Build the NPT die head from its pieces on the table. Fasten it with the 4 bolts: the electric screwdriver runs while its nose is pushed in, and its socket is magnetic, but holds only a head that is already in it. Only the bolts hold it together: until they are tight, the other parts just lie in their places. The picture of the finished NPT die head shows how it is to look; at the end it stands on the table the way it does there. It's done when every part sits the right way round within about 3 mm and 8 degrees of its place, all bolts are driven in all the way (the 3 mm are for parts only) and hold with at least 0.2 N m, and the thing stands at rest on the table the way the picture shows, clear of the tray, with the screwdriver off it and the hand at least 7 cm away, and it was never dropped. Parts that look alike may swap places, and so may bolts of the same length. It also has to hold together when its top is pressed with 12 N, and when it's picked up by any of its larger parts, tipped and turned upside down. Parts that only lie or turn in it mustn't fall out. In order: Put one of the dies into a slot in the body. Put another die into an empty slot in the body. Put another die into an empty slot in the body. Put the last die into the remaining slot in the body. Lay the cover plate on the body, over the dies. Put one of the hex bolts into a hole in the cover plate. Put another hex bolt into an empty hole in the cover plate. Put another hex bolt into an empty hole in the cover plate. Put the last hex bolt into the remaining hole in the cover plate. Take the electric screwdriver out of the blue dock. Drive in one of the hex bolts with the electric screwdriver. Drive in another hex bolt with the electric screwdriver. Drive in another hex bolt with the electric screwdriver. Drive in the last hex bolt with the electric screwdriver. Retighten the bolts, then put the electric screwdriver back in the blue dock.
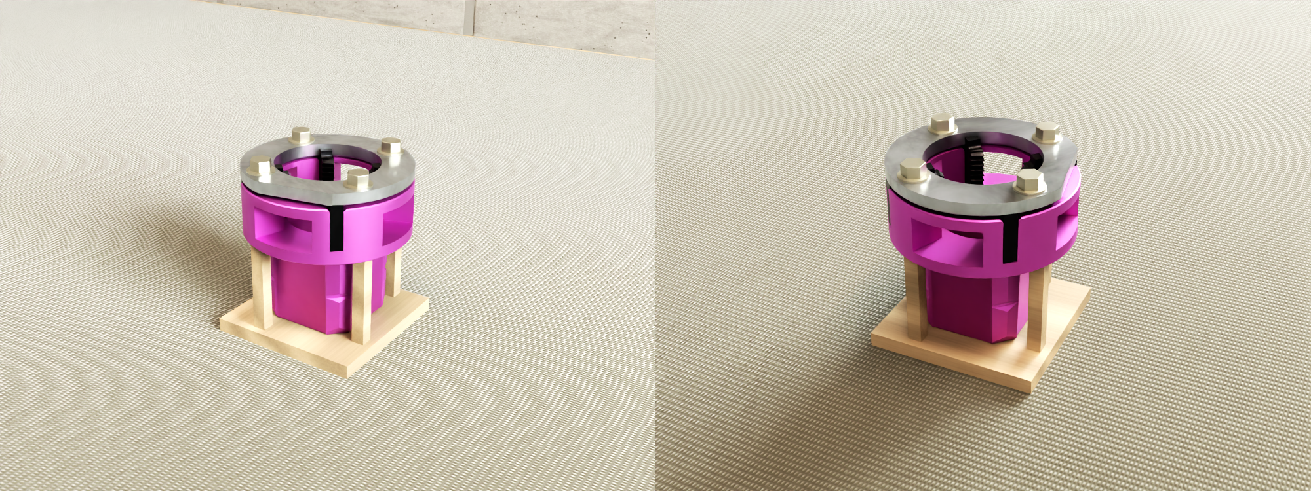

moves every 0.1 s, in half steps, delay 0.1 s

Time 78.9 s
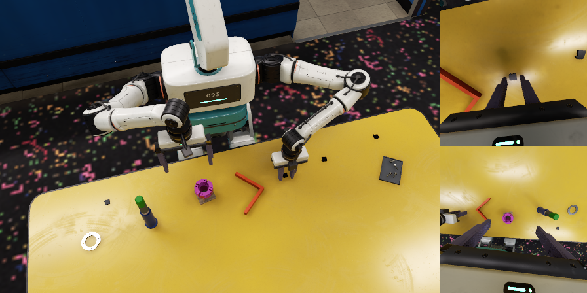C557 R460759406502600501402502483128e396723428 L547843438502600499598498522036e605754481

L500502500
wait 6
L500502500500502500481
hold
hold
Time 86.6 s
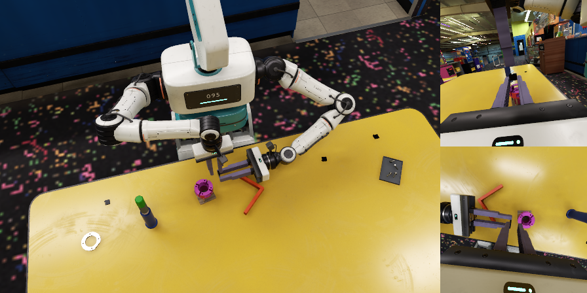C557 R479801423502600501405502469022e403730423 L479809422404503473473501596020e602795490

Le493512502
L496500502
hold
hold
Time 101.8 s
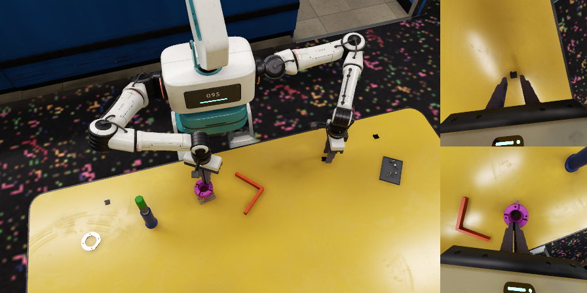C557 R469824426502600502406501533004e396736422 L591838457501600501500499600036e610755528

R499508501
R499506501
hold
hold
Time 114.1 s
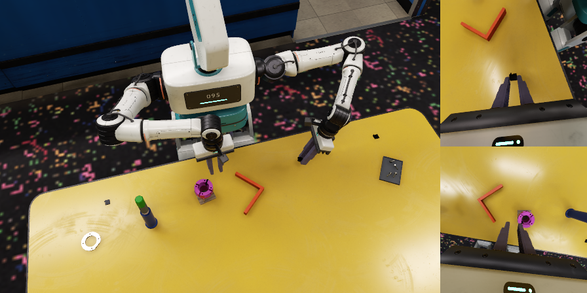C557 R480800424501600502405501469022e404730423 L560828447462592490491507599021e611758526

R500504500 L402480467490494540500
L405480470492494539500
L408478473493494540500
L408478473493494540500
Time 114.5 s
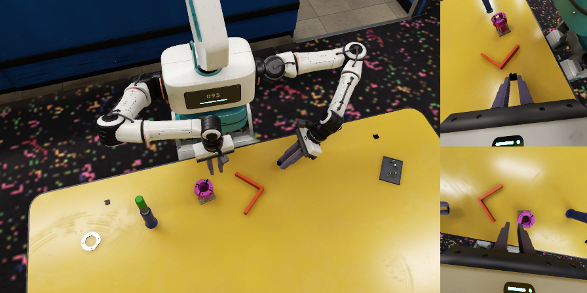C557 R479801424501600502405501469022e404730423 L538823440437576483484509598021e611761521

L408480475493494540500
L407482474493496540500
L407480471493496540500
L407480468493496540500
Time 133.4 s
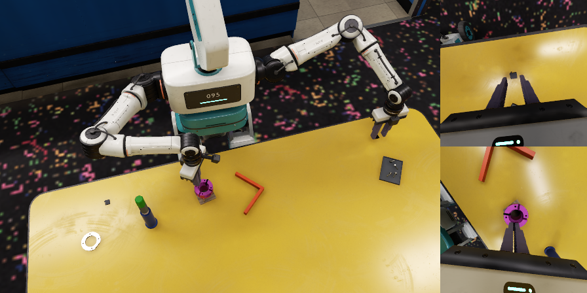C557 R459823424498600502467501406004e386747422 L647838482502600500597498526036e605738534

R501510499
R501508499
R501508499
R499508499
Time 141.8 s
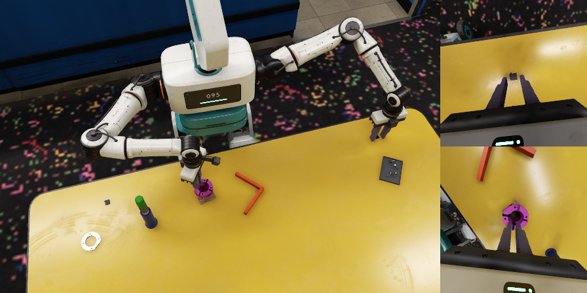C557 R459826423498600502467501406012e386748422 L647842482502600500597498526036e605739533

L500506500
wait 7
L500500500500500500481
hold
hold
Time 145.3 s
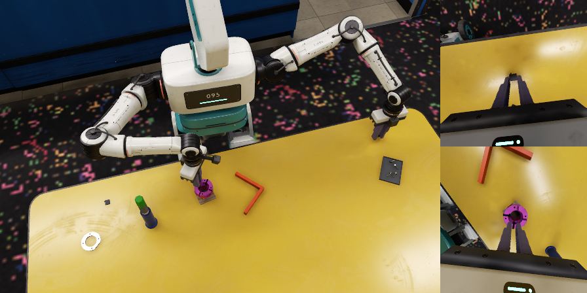C557 R460821423498600502462501407018e386747422 L647839482501600499596499527021e605738534

R538440497500550500500 L461458486498490511500
R545436498499564499500 L440466477496484516500
R551436501499572499500 L420478469497478521500
R551446501500568500500e551456504 L407486468495474526500
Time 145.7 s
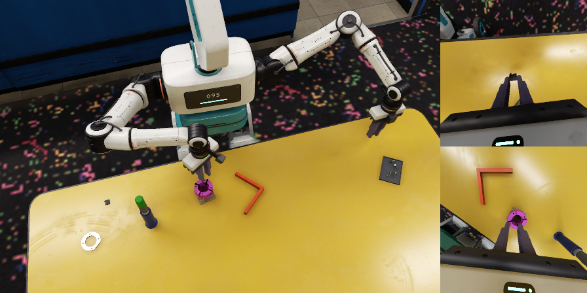C557 R469808423500600502428501431022e393738422 L636831478492600497593509536021e603734535

R547460500500558500500 L403490470495474528500
R534476499499544499500 L401490469498474528500
R520490499499528499500 L398490466500474530500
R508500500501514499500 L397490465500476530500
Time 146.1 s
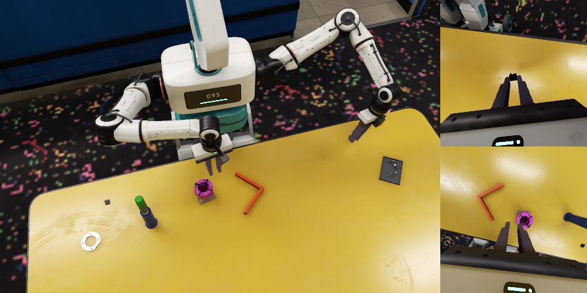C557 R479800423501600501406501465022e403730423 L614828471473596492580527554021e602733537

R501506501501506499500 L398488463501476528500
R500506500 L398486460503476530500e503500494
R500504500 L398488463503476530500
L400492464504478531500
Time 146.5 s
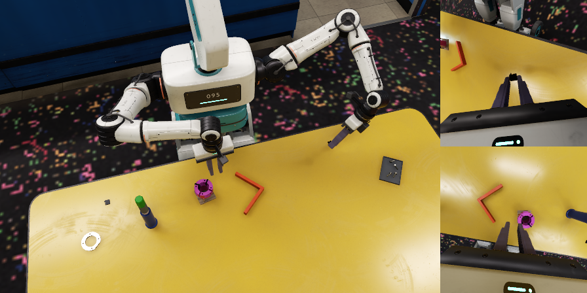C557 R479801423501600502405502469022e404730423 L591825462455588487561541568021e602733536

L400490467505478530500
L402488467507478531500
L404488466507480531500
L405488464508480532500
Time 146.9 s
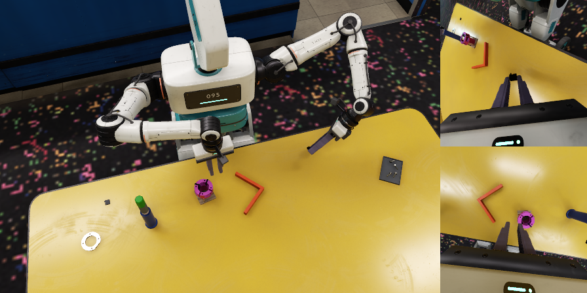C557 R479801423501600502405502469022e404730422 L568823455439577482538549579021e604736535

L405486464510480531500
L404484463511482532500
L402486464511484532500
L405488467513484531500
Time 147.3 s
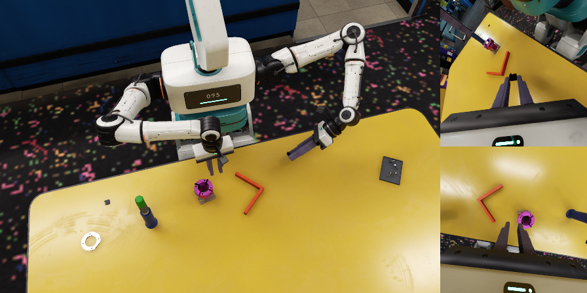C557 R479801423501600502405502469022e404730422 L546819447425562478514547587021e608744530

L411484470513484531500
L410484468514486532500
L405484467514488532500
L405486464514488532500
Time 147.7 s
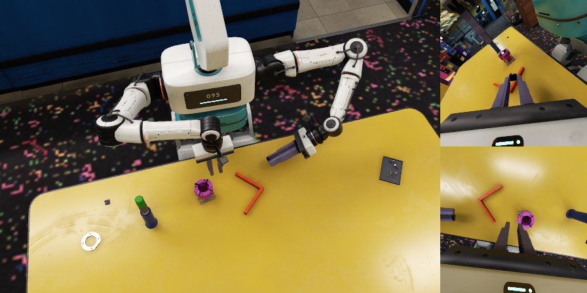C557 R479801423501600502405502469022e404730422 L525816440414545476494538592021e611756523

L405488464514490532500
L407490466515492533500
L408490467517492532500
L411488467517492532500
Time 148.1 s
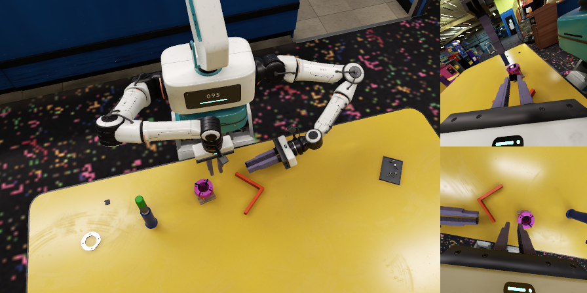C557 R479801423501600502405502469022e404730423 L504813432407525474479523595021e611777513

L411488467517494532500
L417490469515496528500e457586452
L427492473512498522500
L444494478508498515500
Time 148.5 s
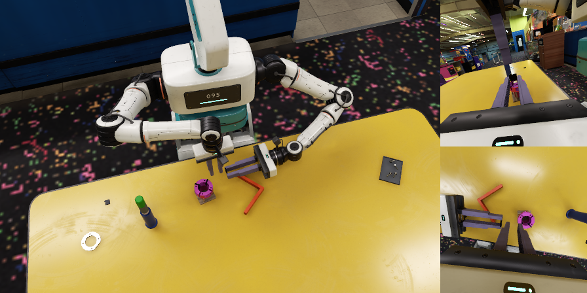C557 R479801423501600502405502469022e404730422 L485809425404507473473505596021e603797501

L463498485505498510500
L478500491503498506500
L489500498
hold
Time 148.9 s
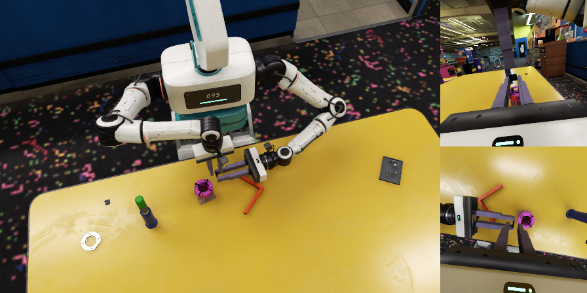C557 R479801423501600502405502469022e404730422 L477809422404501472472499596021e597806496

hold
L500500500
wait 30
R500504500
R499508501
R499514501
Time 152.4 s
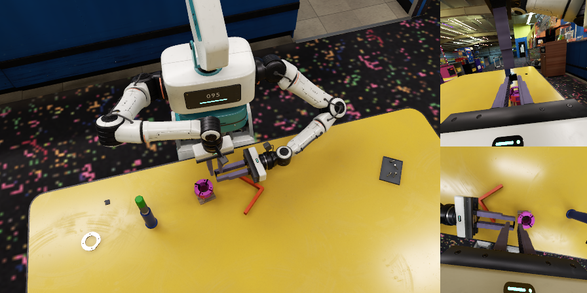C557 R479801423501600502405502469022e404731422 L477809422404501472472499596021e597806495

R497520503500498500500
R497522503
R497518500
R499512499
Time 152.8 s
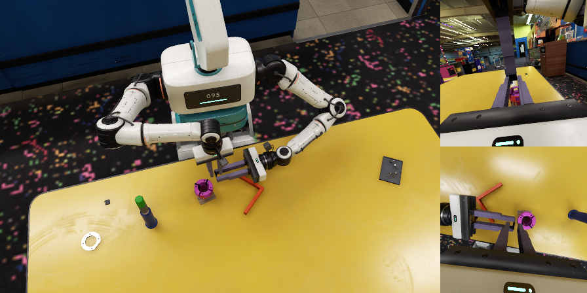C557 R479805424501600502405502468022e403732422 L477809422404501472472499596021e597806495

R500508500
R501504501
hold
R500500500
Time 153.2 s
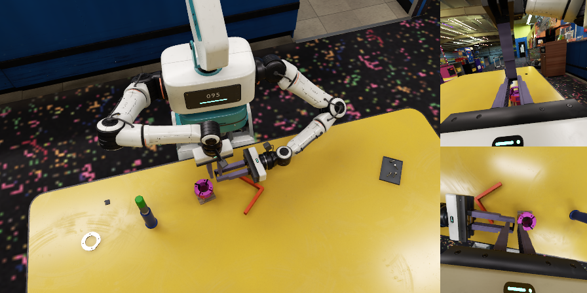C557 R479807424501600502405502468022e403733421 L477809422404501472472499596021e597806495

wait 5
R500500500500500500478
hold
hold
hold
hold
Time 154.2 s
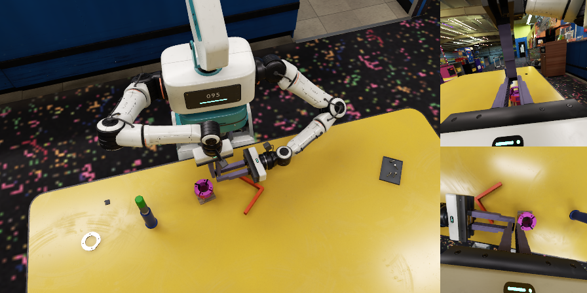C557 R479807424501600502405502468004e403733421 L477809422404501472472499596021e597806495

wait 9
L500500500500500500515
L500500500500500500513
hold
hold
hold
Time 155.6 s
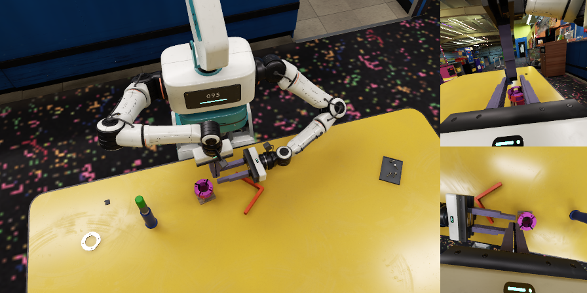C557 R479807424501600502405502468004e403733421 L477809422404501472472499596033e597806495

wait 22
R496500499 L504500498
R489500498 L508500497
R483500495500508500500 L515500495
R481502494500516500500e483492506 L525500493
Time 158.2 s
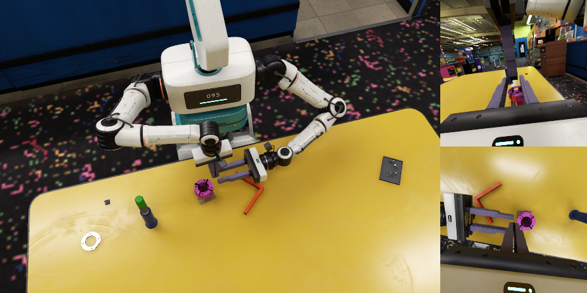C557 R478807424501600502405502468004e402734421 L478809422404501472472499596034e597805496

R481504494500530500500 L535502489
R483506492500544500500 L539500487e504504517
R488506492500558500500 L538500489
R494508495501568501500 L535500489e501502514
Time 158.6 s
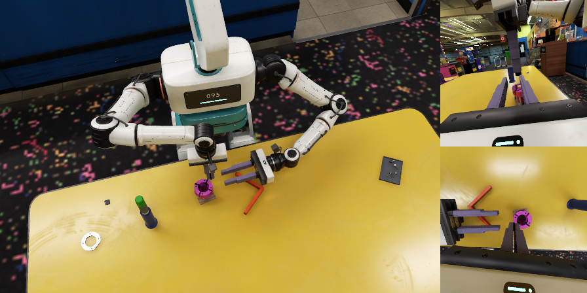C557 R474808422502600501400502490004e398732423 L485809420404501472472499596034e598805499

R498510496500572500500 L527498492
R500510494500574500500e503484506 L517500496e496508510
R500510494500574500500 L508502497
R500510494500574500500
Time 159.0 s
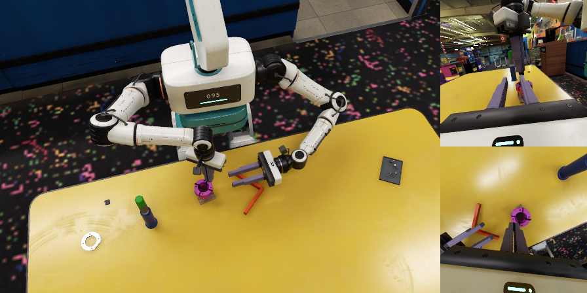C557 R473810421502600501410501544004e398730424 L491809418404501472472499596034e598806501

R497510494500574500500
R497510494500574500500e502484507
R498510496500574500500
R500510494499574499500 L501500501
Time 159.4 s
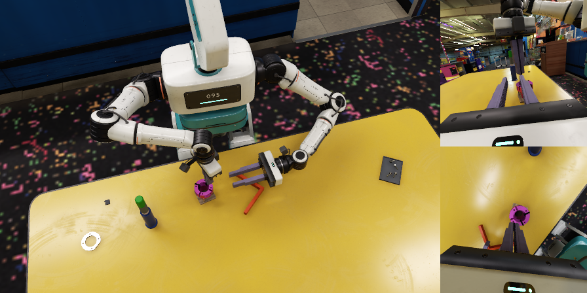C557 R473813419502600500449501586004e399727425 L491809418404501472472499596034e598806501

R498510496500572500500
R497510494500570500500
R497514494500564500500e507486507
R500516497500552500500
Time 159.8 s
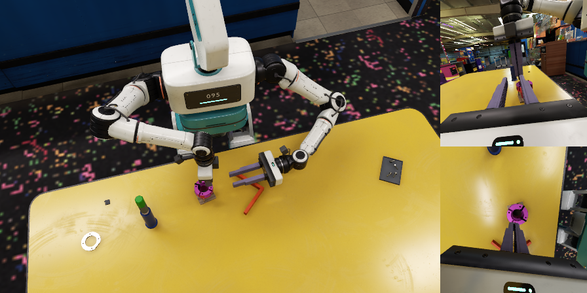C557 R472815417502600499502501600004e400725426 L492809418404501472472499596034e598806502

R501518499500536500500
R499520499500520500500
R499518501500508500500
R499514501
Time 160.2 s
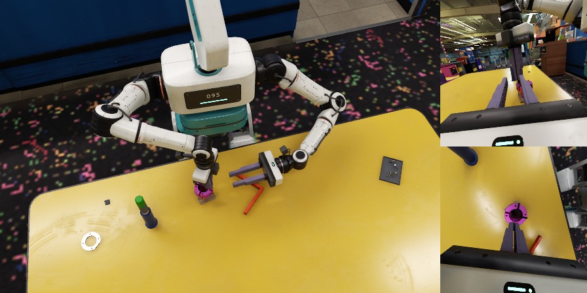C557 R472819417502600499531501595004e401724426 L492809418404501472472499596034e598806502

R499510501
R499506501500500500500
hold
hold
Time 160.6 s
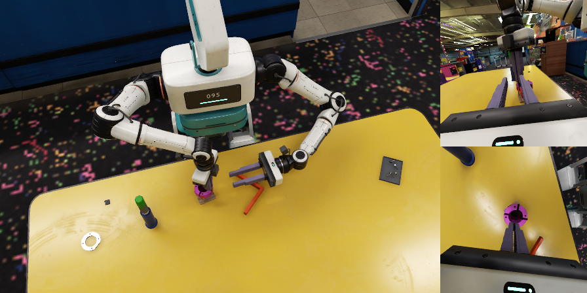C557 R472821417502600499532501595004e402725426 L492809418404501472472499596034e598806502

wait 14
R501500499
R503502497
hold
R501502499
R500504500
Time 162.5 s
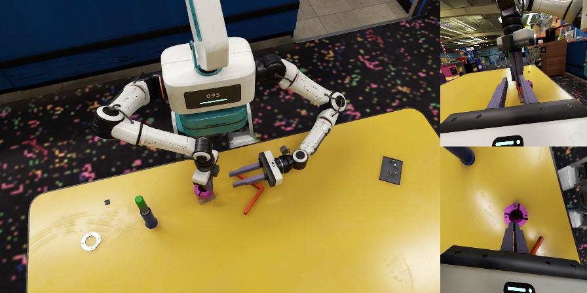C557 R472822417501600499532501595004e402725425 L492809418404501472472499596034e598806502

R500504500
R500504500
hold
hold
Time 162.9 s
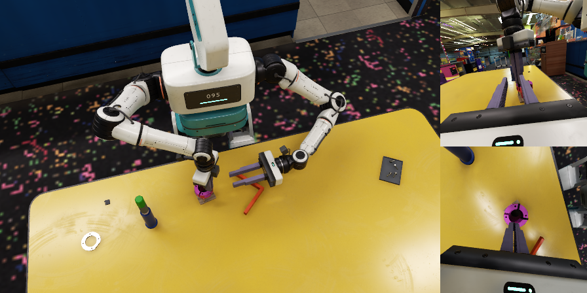C557 R472823417501600499532501595004e402726425 L492809418404501472472499596034e598806502

R500502500
hold
hold
R500504500
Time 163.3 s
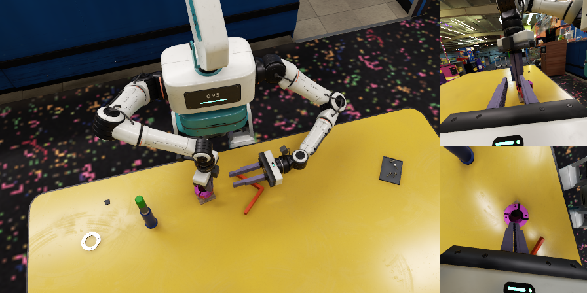C557 R472823417501600499532501595004e402726425 L492809418404501472472499596034e598806502

R500508500
R500508500
R500508500
R500508500
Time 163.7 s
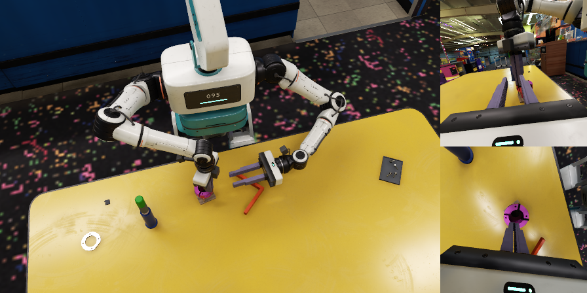C557 R472824416501600499532501595004e402726425 L492809418404501472472499596034e598806502

R500508500
R500506500
hold
hold
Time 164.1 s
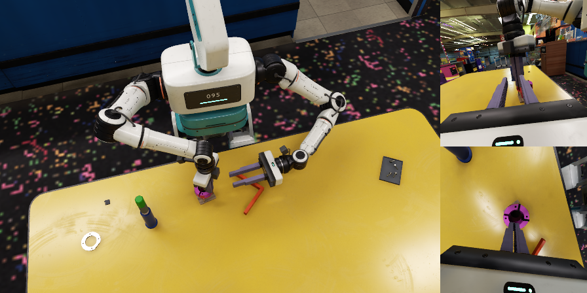C557 R472826417501600499532501595004e403727424 L492809418404501472472499596034e598806502

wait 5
R500500500499500499514
R500500500499500499508
hold
hold
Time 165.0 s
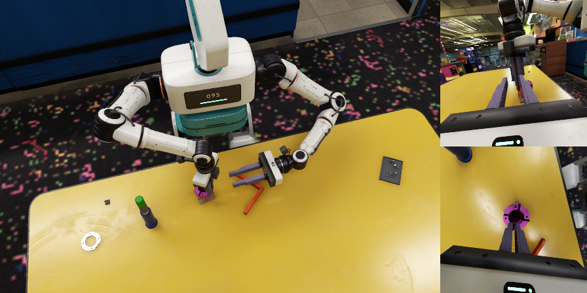C557 R472826416502600498532501595017e402727424 L492809418404501472472499596034e598806502

hold
hold
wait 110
R500496500
R497488500
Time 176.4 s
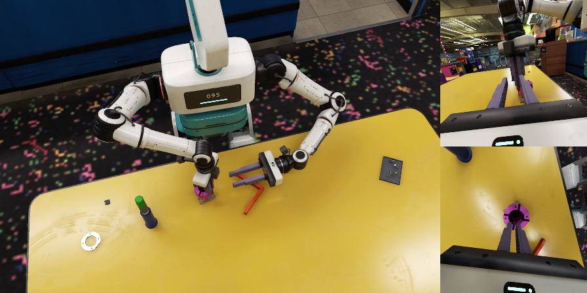C557 R472826417502600498532501595012e402727424 L492809418404501472472499596034e598806502

R492482500500506500524
R482478499500514500500
R465480497500526500500
R442486498501542501500
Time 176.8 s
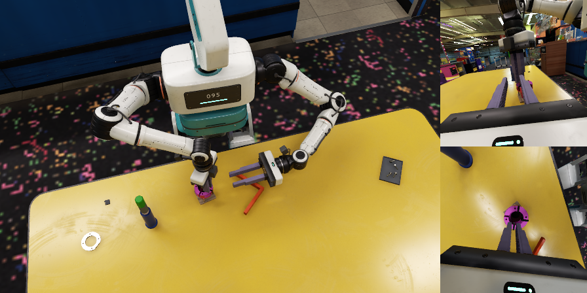C557 R470822416502600498537501593018e400725426 L492809418404501472472499596034e598806502

R422496499501554501500e436484531
R409502495500562500500
R404506495500566500500e411518535
R404508498501568501500e401550531
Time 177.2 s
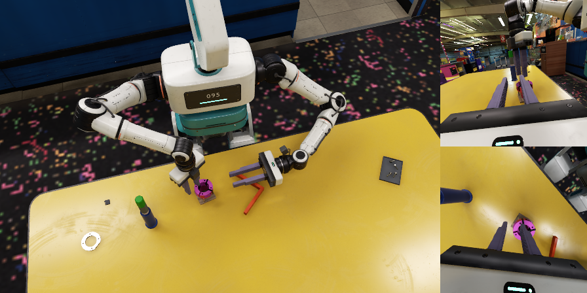C557 R454821416501600497570501571036e385723433 L492809418404501472472499596034e598806502

R407510498501568501500e402566535
R404510498500568503500e408566546
R401510498500570503500e416562556
R404508501500570503500
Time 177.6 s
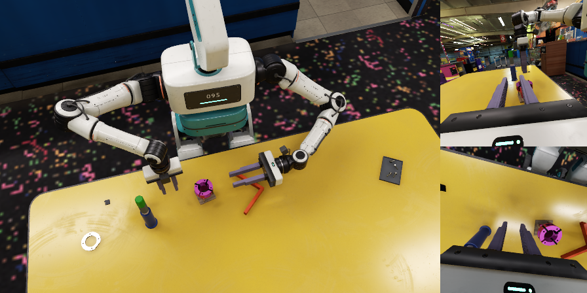C557 R432823415501600498597500526036e363736442 L492809418404501472472499596034e598806502

R408506502501568501500e435560565
R408508499500568503500
R405512497500570503500
R406512495500568503500
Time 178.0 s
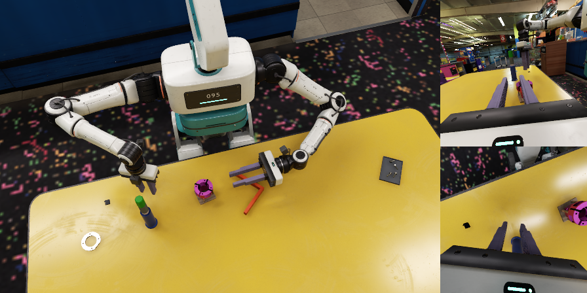C557 R410825416500600499596500472036e347749457 L492809418404501472472499596034e598806502

R404510495500568503500
R402508497501570501500
R404510495501568501500
R408512494500562503500
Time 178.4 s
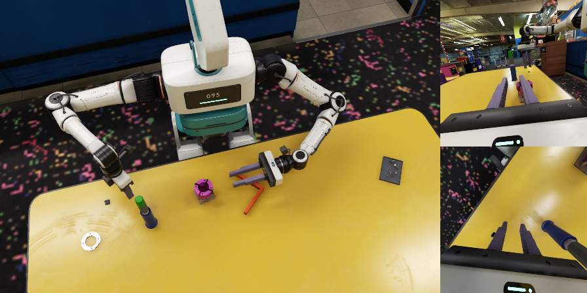C557 R389827416499600500568500426036e340761473 L492809418404501472472499596034e598806502

R419516496500554503500
R439524498500542503500
R462532500500530503500
R482534499
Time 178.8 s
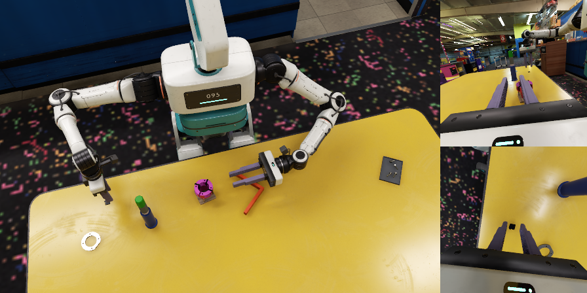C557 R371831416499600501532501405036e338767483 L492809418404501472472499596034e598806502

R493532499499504501500
R501522499
R503514500
R501506499500500500500
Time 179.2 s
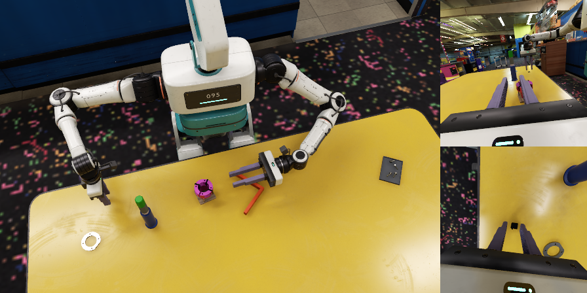C557 R369838416498600500525501403036e338768484 L492809418404501472472499596034e598806502

hold
hold
hold
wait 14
R501504499
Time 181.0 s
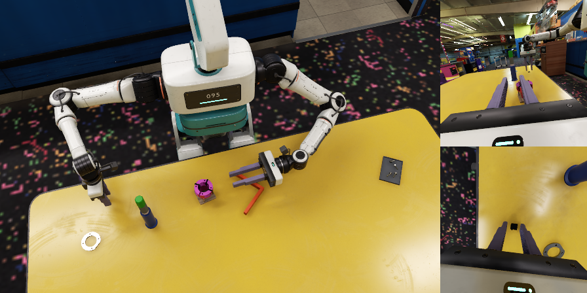C557 R369838415498600500525501403036e338767484 L492809418404501472472499596034e598806502

R501510499500498500500
R501514499
R503514500
R501514501
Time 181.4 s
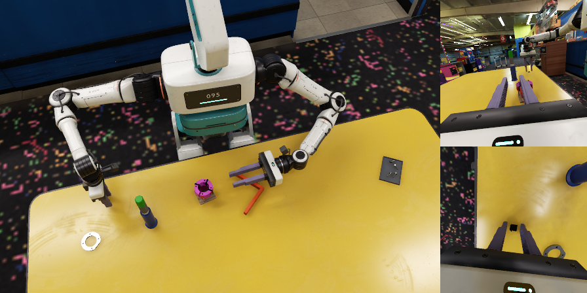C557 R370841415498600500526501403036e338767483 L492809418404501472472499596034e598806502

R500512500
R500508500
R501506499
hold
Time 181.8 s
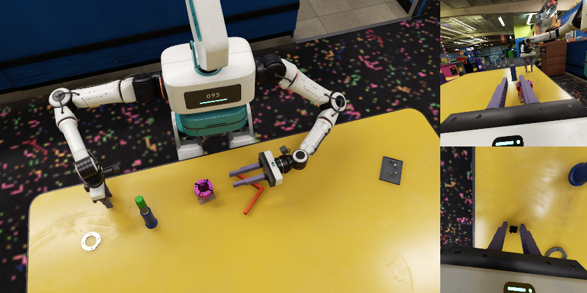C557 R370843415498600500526501403036e338767483 L492809418404501472472499596034e598806502

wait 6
R500500500500500500481
hold
hold
hold
hold
